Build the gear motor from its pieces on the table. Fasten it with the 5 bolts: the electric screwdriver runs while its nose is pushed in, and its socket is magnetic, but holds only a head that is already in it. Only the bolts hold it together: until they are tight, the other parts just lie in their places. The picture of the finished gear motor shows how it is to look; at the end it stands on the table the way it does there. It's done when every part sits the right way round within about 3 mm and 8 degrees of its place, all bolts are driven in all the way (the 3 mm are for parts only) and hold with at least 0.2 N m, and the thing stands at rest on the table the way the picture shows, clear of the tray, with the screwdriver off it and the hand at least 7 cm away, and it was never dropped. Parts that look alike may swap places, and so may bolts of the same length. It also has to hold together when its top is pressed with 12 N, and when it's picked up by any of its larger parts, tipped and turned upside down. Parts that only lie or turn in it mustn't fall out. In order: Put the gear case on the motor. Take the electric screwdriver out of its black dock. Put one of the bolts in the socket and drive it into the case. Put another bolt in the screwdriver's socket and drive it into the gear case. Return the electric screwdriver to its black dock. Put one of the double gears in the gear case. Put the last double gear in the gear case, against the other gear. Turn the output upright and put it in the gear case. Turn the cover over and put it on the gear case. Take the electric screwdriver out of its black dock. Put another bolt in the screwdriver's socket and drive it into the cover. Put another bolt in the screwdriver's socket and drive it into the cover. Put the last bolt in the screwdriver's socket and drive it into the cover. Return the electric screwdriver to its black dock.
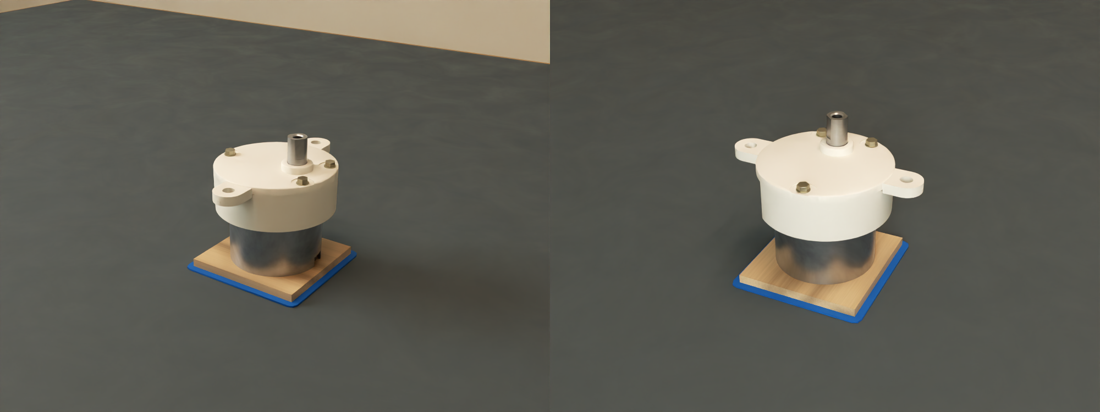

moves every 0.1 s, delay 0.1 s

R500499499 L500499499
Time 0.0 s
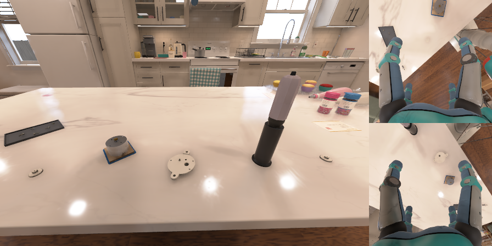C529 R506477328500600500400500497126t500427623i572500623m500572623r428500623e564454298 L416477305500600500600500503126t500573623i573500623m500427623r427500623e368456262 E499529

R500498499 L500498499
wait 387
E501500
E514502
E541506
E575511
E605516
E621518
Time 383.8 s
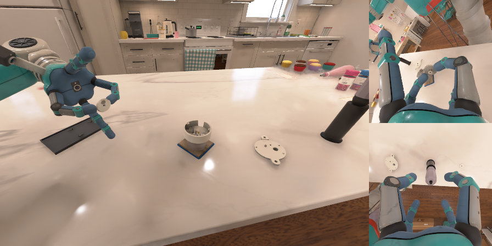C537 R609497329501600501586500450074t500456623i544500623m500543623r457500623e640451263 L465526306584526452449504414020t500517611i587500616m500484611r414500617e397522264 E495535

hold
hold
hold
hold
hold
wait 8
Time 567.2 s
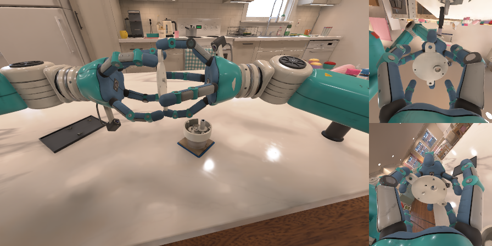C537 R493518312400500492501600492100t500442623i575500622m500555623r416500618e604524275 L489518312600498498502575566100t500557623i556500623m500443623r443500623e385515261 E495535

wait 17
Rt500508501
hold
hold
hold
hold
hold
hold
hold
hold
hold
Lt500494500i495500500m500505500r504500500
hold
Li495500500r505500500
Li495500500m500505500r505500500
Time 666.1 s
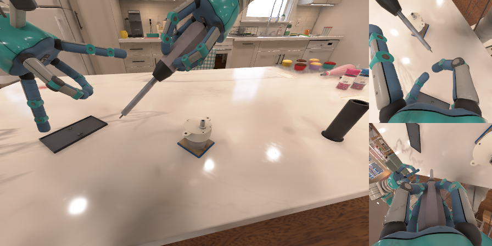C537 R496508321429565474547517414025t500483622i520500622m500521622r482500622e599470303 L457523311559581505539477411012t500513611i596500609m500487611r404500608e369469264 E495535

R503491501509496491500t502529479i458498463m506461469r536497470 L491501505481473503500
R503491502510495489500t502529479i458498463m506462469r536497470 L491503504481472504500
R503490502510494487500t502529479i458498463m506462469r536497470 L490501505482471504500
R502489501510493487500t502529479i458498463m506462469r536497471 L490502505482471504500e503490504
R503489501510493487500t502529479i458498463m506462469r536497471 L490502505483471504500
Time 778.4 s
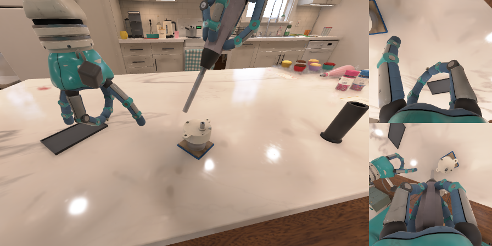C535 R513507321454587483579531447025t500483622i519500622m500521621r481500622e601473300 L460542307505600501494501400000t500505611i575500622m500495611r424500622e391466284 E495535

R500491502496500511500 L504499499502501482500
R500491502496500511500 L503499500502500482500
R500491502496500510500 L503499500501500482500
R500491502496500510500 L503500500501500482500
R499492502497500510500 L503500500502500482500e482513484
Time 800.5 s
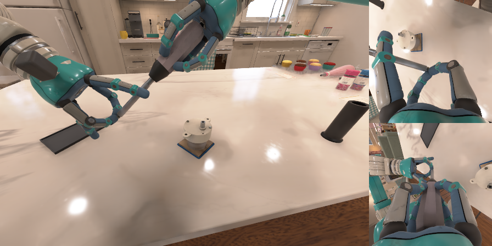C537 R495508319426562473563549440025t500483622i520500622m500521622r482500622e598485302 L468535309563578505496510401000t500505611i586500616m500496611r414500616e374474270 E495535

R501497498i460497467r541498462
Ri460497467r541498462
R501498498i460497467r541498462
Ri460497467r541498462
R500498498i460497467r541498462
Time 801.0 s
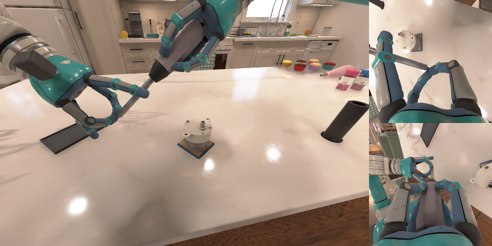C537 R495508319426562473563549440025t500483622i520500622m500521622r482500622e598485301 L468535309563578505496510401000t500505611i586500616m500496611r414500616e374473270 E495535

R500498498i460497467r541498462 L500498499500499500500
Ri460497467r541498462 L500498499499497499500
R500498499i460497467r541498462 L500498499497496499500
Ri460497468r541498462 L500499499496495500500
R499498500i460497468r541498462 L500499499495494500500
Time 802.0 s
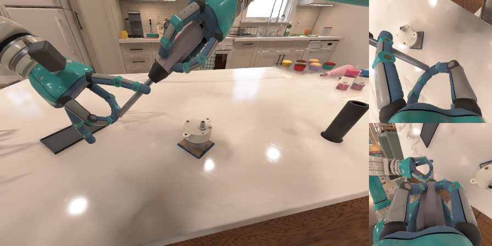C537 R494509319426562473563549440025t500483622i520500622m500521622r482500622e598485302 L468534309563578506510500400000t500505611i586500616m500496611r414500616e374473270 E495535

Ri460497467r541498462
Ri460497467r541498462 L500498499
Ri460497467r541498462
Ri460497467r541498462
Ri460497467r541498462
Ri460497467r541498462
Ri460497467r541498462
Ri460497467r541498462
Ri460497467r541498462
Ri460497467r541498462
Ri460497468r541498462
Ri460497468r541498462
Ri460497467r541498462
Ri460497467r541498462
Ri460497468r541498462
Ri460497468r541498462
Ri460497468r541498462
Ri460497468r541498462
Ri460497468r541498462
Ri460497468r541498462
Ri460497468r541498462
Ri460497468r541498462
Ri460497468r541498462
Ri460497468r541498462
Ri460497468r541498462
Ri460497468r541498462
Ri460497468r541498462
Ri460497468r541498462
Ri460497468r541498462
Ri460497468r541498462
Ri460497468r541498462
Ri460497468r541498462
Ri460497468r541498462
Ri460497468r541498462
Ri460497468r541498462
Ri460497468r541498462
Ri460497468r541498462
Ri460497468r541498462
Ri460497468r541498462
Ri460497468r541498462
Ri460497468r541498462
Ri460497468r541498462
Ri460497468r541498462
Ri460497468r541498462
Ri460497468r541498462
Ri460497468r541498462
Ri460497468r541498462
Ri460497468r541498462
Ri460497468r541498462
Ri460497468r541498462
Ri460497468r541498462
Ri460497468r541498462
Ri460497468r541498462
Ri460497468r541498462
Ri460497468r541498462
Ri460497468r541498462
Ri460497468r541498462
Ri460497468r541498462
Ri460497468r541498462
Ri460497468r541498462
Ri460497468r541498462
Ri460497468r541498462
Ri460497468r541498462
Ri460497468r541498462
Ri460497468r541498462
Rt500529479i460497468r541498462
Ri460497468r541498462
Ri460497467r541498461
Ri460497467r541498461
Ri460497468r541498462
Ri460497468r541498462
Ri460497468r541498462
Ri460497468r541498462
Ri460497467r541498462
Ri460497467r541498462
Ri460497468r541498462
Ri460497468r541498462
Ri460497467r541498462
Ri460497467r541498462
Ri460497467r541498462
Ri460497468r541498462
Ri460497468r541498462
Ri460497467r541498462
Ri460497467r541498462
Ri460497467r541498462
Ri460497467r541498462
Ri460497467r541498462
Ri460497467r541498462
Ri460497467r541498462
Ri460497467r541498462
Ri460497467r541498462
Ri460497467r541498462
Ri460497467r541498462
Ri460497467r541498462
Ri460497467r541498462
Ri460497467r541498462
Ri460497467r541498462
Ri460497467r541498462
Ri460497467r541498462
Ri460497467r541498462
Ri460497467r541498462
Ri460497467r541498462
Ri460497467r541498462
Ri460497467r541498462
Ri460497467m500461470r541498462
Ri460497467r541498462
Ri460497467r541498462
Ri460497467r541498462
Ri460497467r541498462
Ri460497467r541498462
Ri460497467r541498462
Ri460497467r541497462
Ri460497467r541497462
Ri460497467r541497462
Ri460497467r541497462
Ri460497467r541497462
Ri460497467r541497462
Ri460497467r541497462
Ri460497467r541497462
Ri460497467r541497462
Ri460497467r541497462 L500499499t500497498m500503498
Ri460497467r541497462 Lt500499500m500501500
Ri460497467r541497462 Lt500501500m500499500
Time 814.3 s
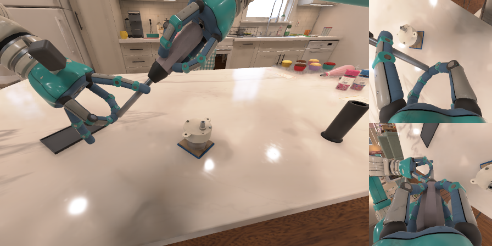C537 R494509319426562473563549440025t500483622i520500622m500521622r482500622e598485302 L468534309563578506510499401000t500505611i586500616m500496611r414500616e374473270 E495535

Ri460497467r541497462 Lt500503500m500497500
Ri460497467r541497462 Lt500504500m500496500
Ri460497467r541497462 Lt500505500i501500499m500494500r499500499
Ri460497467r541497462 Li506500496r494500496
Ri460497467r541497462 Li507500495r493500495
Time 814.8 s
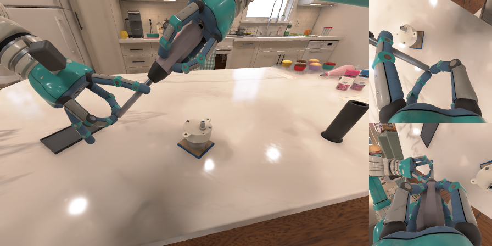C537 R494509319426562473563549440025t500483622i520500622m500521622r482500622e598485302 L467534309563578506510499401003t500509611i586500616m500492611r414500616e374473270 E495535

Ri460497467r541497462 L499497499t500502500i507500495m500498500r492500495
Ri460497467r541497462 L494491498t500501500i505500496r495500496
Ri460497467r541497462 L488483498t500502500m500497500r496500497
Ri460497467r541497462 L480475497498497501500i502500498
Ri460497467r541497462 L476473497494492502500
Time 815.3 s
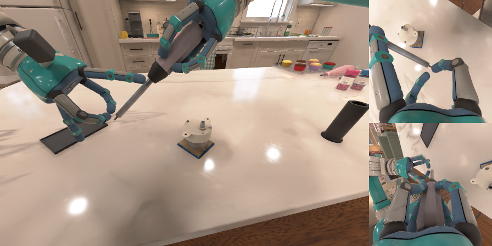C537 R494509319426562473563549440025t500483622i520500622m500521622r482500622e598486302 L464530308562578506511499401011t500513611i595500610m500488611r404500609e370469266 E495535

Ri460497467r541497462 L477480498487484505500i501500499
R501498499501500499500i460497467r541497462 L480489499482477508500
R503496499502500496500i460497467r541497462 L484494500481473509500e502480500
R506493498503500492500i460497467r541497462e501482504 L486496499482472509500
R509490496505500488500i460497467r541497462 L487497499483471509500
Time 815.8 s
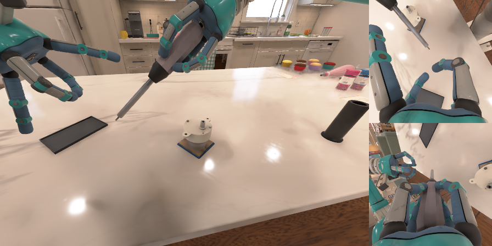C537 R495508319429566474566548441025t500483622i520500622m500521622r482500622e598482303 L452523308550586505548477415013t500513611i596500609m500486611r404500609e369458264 E495535

R510487496506500486500i460497467r541497462 L487496500485471509500
R511492494506500484500i460497467r541497462 L486500498486471509500
R511489496507500484500i460497467r541497462 L486498499487470509500
R510488495507500484500i460497467r541497462 L486497498488469510500
R510488494506500483500i460497467r541497462 L485496498489469510500
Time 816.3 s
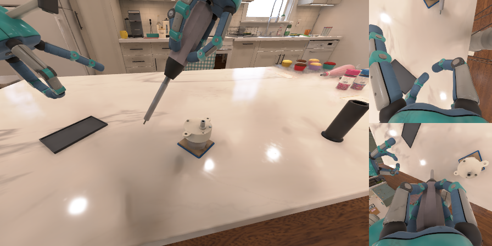C537 R501504317450585483577534446025t500483622i520500622m500521622r482500622e595466305 L444522308533594503588471462013t500513611i596500609m500486611r404500609e371452265 E495535

R511489494507500483500i460497467r541497462 L486497499490468510500
R511489494507500483500i460497467r541497462 L486497500492468510500
R511488495507500483500i460497467r541497462 L487497500493468510500
R511489494506500484500i460497467r541497462 L486497499494467510500
R510493494506500485500i460497467r541497462 L486498498495468510500
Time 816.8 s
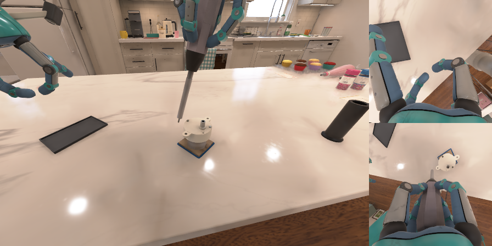C537 R507500315476597493584517449025t500483622i520500622m500521622r482500622e590455305 L437522308515599502597485517013t500513611i596500609m500486611r404500609e373448266 E495535

R508498495505500487500i460497467r541497462 L488497499497470509500
R505507496503500492500i460497467r541497462 L490497499498475508500e505492502
R503512497502499496500i460497467r541497462 L493497499499482506500
R502511499i460497467r541497462 L497497499500491503500
R500506499i460497467r541497462
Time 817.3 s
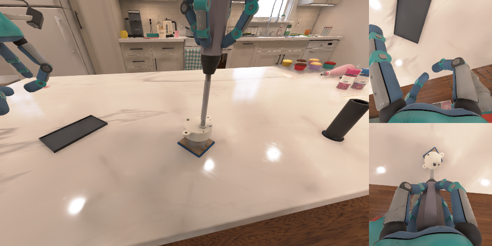C537 R511502314495600501586504450025t500483622i520500622m500521622r482500622e586450306 L431521308500600499579501562013t500513611i596500609m500486611r404500609e375444267 E495535

R499504499i460497467r541497462
R499502499i460497467r541497462 L500499499500500500500
R500502499i460497467r541497462
R500501499i460497467r541497462
Ri460497467r541497462
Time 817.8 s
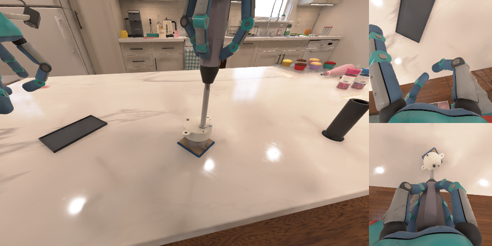C537 R511506314496600501587504450025t500483622i520500622m500521622r482500622e585452306 L430521308499600500577501564013t500513611i596500609m500486611r404500609e375444267 E495535

Ri460497467r541497462
Ri460497467r541497462
Ri460497467r541497462
Ri460497467r541497462
Ri460497467r541497462
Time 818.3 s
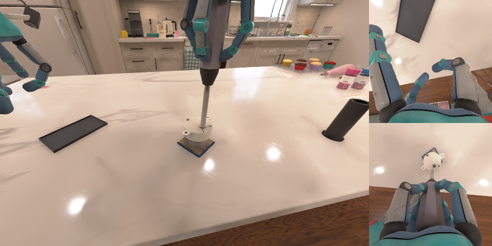C537 R511506314496600501587504450025t500483622i520500622m500521622r482500622e585453306 L430521308499600500577501564013t500513611i596500609m500486611r404500609e375444267 E495535

Ri460497467r541497462
Ri460497467r541497462
Ri460497467r541497462
Ri460497467r541497462
Ri460497467r541497462
Ri460497467r541497462
Ri460497467r541497462
Ri460497467r541497462
Ri460497467r541497462
Ri460497467r541497462
Ri460497467r541497462
Ri460497467r541497462
Ri460497467r541497462
Ri460497467r541497462
Ri460497467r541497462
Ri460497467r541497462
Ri460497467r541497462
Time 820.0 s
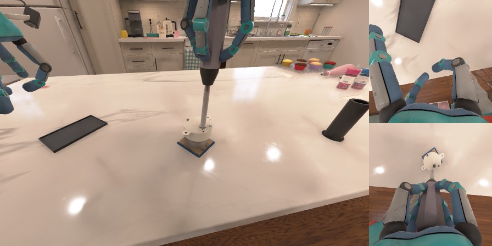C537 R511506314496600501587504450025t500483622i520500622m500521622r482500622e585453306 L430521308499600500577501564013t500513611i596500609m500486611r404500609e375444267 E495535

Ri460497467r541497462
Ri460497467r541497462
Ri460497467r541497462
Ri460497467r541497462
Ri460497467r541497462
Ri460497467r541497462
Ri460497467r541497462
Ri460497467r541497462
Ri460497467r541497462
Ri460497467r541497462
Ri460497467r541497462
Ri460497467r541497462
Ri460497467r541497462
Ri460497467r541497462
Ri460497467r541497462
Ri460497467r541497461
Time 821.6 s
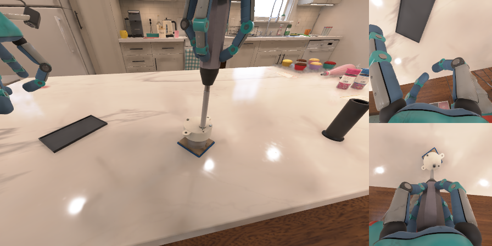C537 R511506314496600501587504450025t500483622i520500622m500521622r482500622e585453306 L430521308499600500577501564013t500513611i596500609m500486611r404500609e375444267 E495535

Ri460497467r541497461
Ri460497467r541497462
Ri460497467r541497462
Ri460497467r541497462
Ri460497467r541497461
Ri460497467r541497461
R501497499i460497467r541497462
R502497499499500499500i460497467r541497462
Ri460497467r541497462
Ri460497467r541497461
R500498499i460497467r541497461
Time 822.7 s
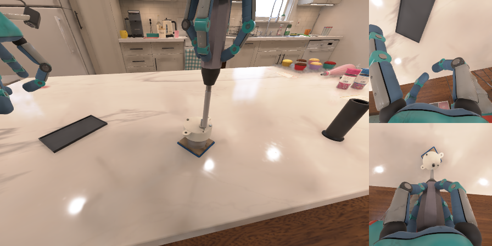C537 R511506314496600500587503450025t500483622i520500622m500521622r482500622e585453306 L430521308499600500577501564013t500513611i596500609m500486611r404500609e375444267 E495535

Ri460497467r541497462
R500498499i460497467r541497462
Ri460497467r541497462
Ri460497467r541497461
Ri460497467r541497461
Ri460497467r541497462
Ri460497467r541497462
Ri460497467r541497462
Ri460497467r541497461
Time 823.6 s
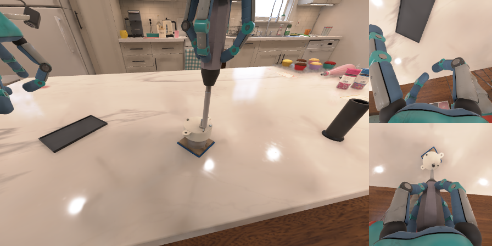C537 R511506314496600500587503450025t500483622i520500622m500521622r482500622e585453306 L430521308499600500577501564013t500513611i596500609m500486611r404500609e375444267 E495535

Ri460497467r541497461
Ri460497467r541497462
Ri460497467r541497462
Ri460497468r541497462
Ri460497467r541497461
Ri460497467r541497462
Ri460497467r541497462
Ri460497468r541497462
Ri460497467r541497461
Ri460497467r541497461
Ri460497467r541497462
Ri460497467r541497462
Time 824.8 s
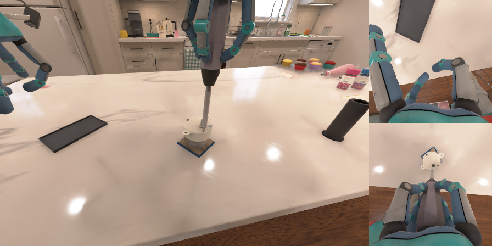C537 R511506314496600500587503450025t500483622i520500622m500521622r482500622e585453306 L430521308499600500577501564013t500513611i596500609m500486611r404500609e375444267 E495535

Ri460497468r541497462
Ri460497467r541497461
Ri460497467r541497461
Ri460497467r541497462
Ri460497467r541497462
Ri460497468r541497462
Ri460497467r541497461
Ri460497467r541497461
Ri460497467r541497462
Ri460497467r541497462
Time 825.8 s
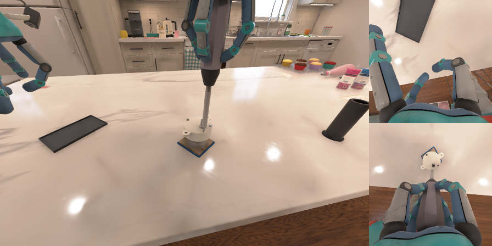C537 R511506314496600500587503450025t500483622i520500622m500521622r482500622e585453306 L430521308499600500577501564013t500513611i596500609m500486611r404500609e375444267 E495535

Ri460497468r541497462
Ri460497467r541497461
Ri460497467r541497461
Ri460497467r541497462
Ri460497467r541497462
Ri460497468r541497462
Ri460497467r541497461
Ri460497467r541497461
Ri460497467r541497462
Ri460497467r541497462
R500497500i460497468r541497462
Ri460497467r541497461
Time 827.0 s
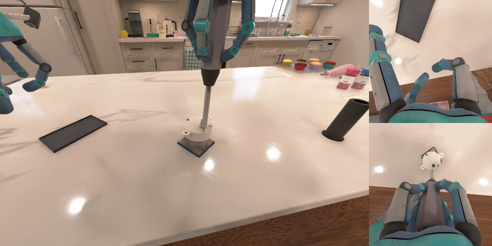C537 R511506314496600500587503450025t500483622i520500622m500521622r482500622e585453306 L430521308499600500577501564013t500513611i596500609m500486611r404500609e375444267 E495535

R499498499i460497467r541497461
Ri460497467r541497462
R500498499i460497467r541497462
R501498499i460497468r541497462
R501499499i460497467r541497461
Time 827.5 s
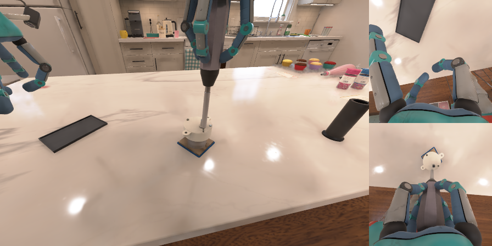C537 R511506314496600500587503450025t500483622i520500622m500521622r482500622e585453306 L430521308499600500577501564013t500513611i596500609m500486611r404500609e375444267 E495535

Ri460497467r541497461
R500498499i460497467r541497462
R500498499i460497467r541497462
R500499499i460497468r541497462
Ri460497467r541497461
R500499499i460497467r541497462
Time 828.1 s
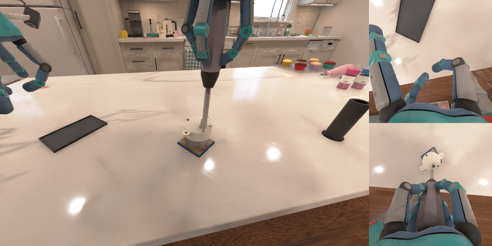C537 R511507314496600500587503450025t500483622i520500622m500521622r482500622e585453306 L430521308499600500577501564013t500513611i596500609m500486611r404500609e375444267 E495535

Ri460497467r541497462
R499498499i460497467r541497462
Ri460497467r541497461
Ri460497467r541497461
Ri460497467r541497462
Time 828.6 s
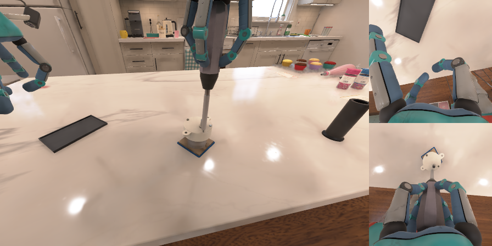C537 R511508314497600500587503450025t500483622i520500622m500521622r482500622e585454307 L430521308499600500577501564013t500513611i596500609m500486611r404500609e375444267 E495535

Ri460497467r541497462
Ri460497467r541497462
Ri460497467r541497461
Ri460497467r541497461
R500499499i460497467r541497462
R500501499i460497467r541497462
R500503498i460497467r541497462
R500504499i460497468r541497462
R500505499i460497468r541497462
Ri460497468r541497462
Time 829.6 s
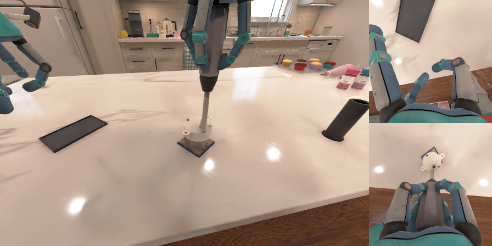C537 R511509314496600500587503450025t500483622i520500622m500521622r482500622e585454307 L430520308499600500577501564013t500513611i596500609m500486611r404500609e375444267 E495535

R501503499i460497468r541497462
R501503499i460497468r541497462
Ri460497468r541497462
R501503499i460497468r541497462
R501504499i460497468r541497462
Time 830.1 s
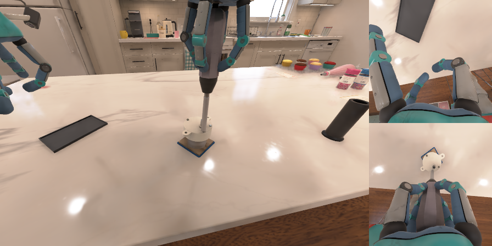C537 R511510314496600500587503450025t500483622i520500622m500521622r482500622e585455307 L430521308499600500577501564013t500513611i596500609m500486611r404500609e375444267 E495535

Ri460497468r541497462
Ri460497468r541497462
Ri460497468r541497462
R500504499i460497467r541497462
Ri460497467r541497462
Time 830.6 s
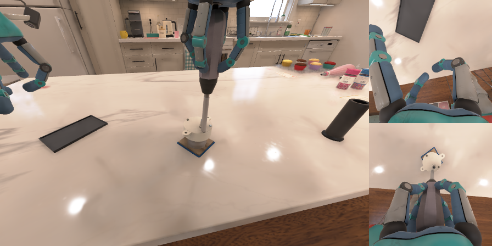C537 R511510314496600501587503450025t500483622i520500622m500521622r482500622e585455307 L430521308499600500577501564013t500513611i596500609m500486611r404500609e375444267 E495535

Ri460497468r541497462
R501503499i460497468r541497462
Ri460497467r541497462
R501504499i460497467r541497462
Ri460497467r541497462
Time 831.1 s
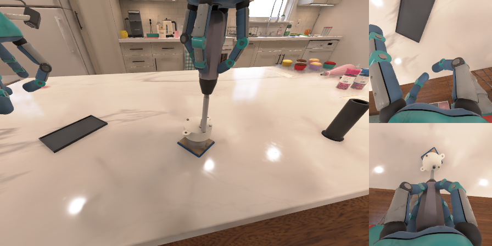C537 R511510314497600501587503450025t500483622i520500622m500521621r482500622e585455307 L430521308499600500577501564013t500513611i596500609m500486611r404500609e375444267 E495535

Ri460497468r541497462
Ri460497467r541497462
Ri460497467r541497462
Ri460497467r541497462
R501504499i460497467r541497462
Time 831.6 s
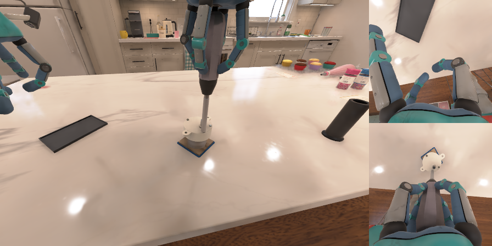C537 R511510314496600501587503450025t500483622i520500622m500521621r482500622e585455307 L430521308499600500577501564013t500513611i596500609m500486611r404500609e375444267 E495535

Ri460497467r541497462
Ri460497467r541497462
Ri460497467r541497462
Ri460497467r541497462
Ri460497467r541497462
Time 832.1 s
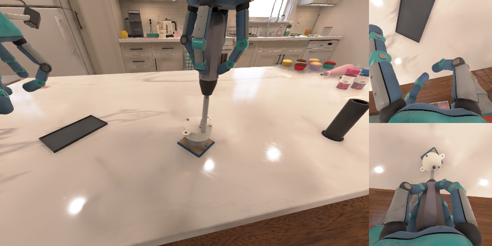C537 R511511314496600501587503450025t500483622i520500622m500521621r482500622e585455307 L430521308499600500577501564013t500513611i596500609m500486611r404500609e375444267 E495535

Ri460497467r541497462e500517502
Ri460497467r541497462
Ri460497467r541497462
Ri460497467r541497462
Ri460497467r541497462
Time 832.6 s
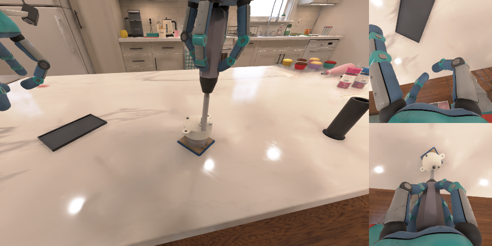C535 R508515307496600500587503450025t500483622i520500622m500521622r481500622e582464300 L427525300499600500577501564013t500513611i596500609m500486611r404500609e372449259 E495535

R500504499500501500500i460497467r541497462
Ri460497467r541497462
Ri460497467r541497462
Ri460497467r541497462
Ri460497467r541497462
Ri460497467r541497462
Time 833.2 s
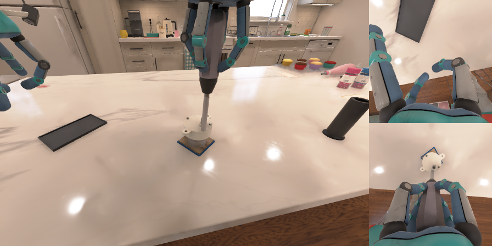C535 R508516307496600501586503450025t500483622i520500622m500521621r482500622e582464300 L427525300499600500577501564013t500513611i596500609m500486611r404500609e372450260 E495535

Ri460497467r541497462
Ri460497467r541497462
Ri460497467r541497462
Ri460497467r541497462
Ri460497467r541497462
Ri460497467r541497462
Ri460497467r541497462e500509501
Ri460497467r541497462
Ri460497467r541497462
Ri460497467r541497462
R500501499i460497467r541497462
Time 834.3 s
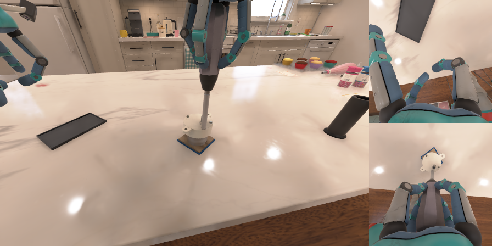C535 R508514307496600501586503450025t500483622i520500622m500521621r482500622e582464300 L427524300499600500577501564013t500513611i596500609m500486611r404500609e372449259 E495535

R500498499i460497467r541497462
R500496499i460497467r541497462
R500495499i460497467r541497462
R500494499i460497467r541497462
R500493499i460497467r541497462
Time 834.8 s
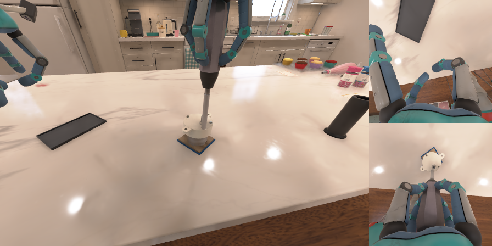C535 R508513306497600500586503450025t500483622i520500622m500521622r482500622e582463300 L427524300499600500577501564013t500513611i596500609m500486611r404500609e372449259 E495535

R500493499i460497467r541497462
Ri460497467r541497462
Ri460497467r541497462
Ri460497467r541497462
Ri460497467r541497462
Ri460497467r541497462
Ri460497467r541497462
Ri460497467r541497462
Ri460497467r541497462
Ri460497467r541497462
Ri460497467r541497462
Ri460497467r541497462
Ri460497467r541497462
Ri460497467r541497462
Ri460497467r541497462
Ri460497467r541497462
Ri460497467r541497462
Ri460497467r541497462
Ri460497467r541497462
Ri460497467r541497462
Ri460497467r541497462
Ri460497467r541497462
Ri460497467r541497462
Ri460497467r541497462
Ri460497467r541497462
Ri460497467r541497462
Ri460497467r541497462
Ri460497467r541497462
Ri460497467r541497462
Ri460497467r541497462
Ri460497467r541497462
Ri460497467r541497462
Ri460497467r541497462
Ri460497467r541497462
Ri460497467r541497462
Ri460497467r541497462
Ri460497467r541497462
Ri460497467r541497462
Ri460497467r541497462
Ri460497467r541497462
Ri460497467r541497462
Ri460497467r541497462
Ri460497467r541497462
Ri460497467r541497462
Ri460497467r541497462
Ri460497467r541497462
Ri460497467r541497462
Ri460497467r541497462
Ri460497467r541497462
R500493499i460497467r541497462
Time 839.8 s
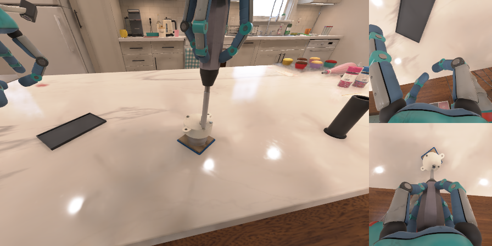C535 R508512306496600500586503450025t500483622i520500622m500521622r482500622e582463300 L427524300499600500577501564013t500513611i596500609m500486611r404500609e372449259 E495535

R500486499i460497467r541497462
R503478499i460497467r541497462
R511473500i460497467r541497462
R523475502i460497467r541497462
R537482504i460497467r541497462
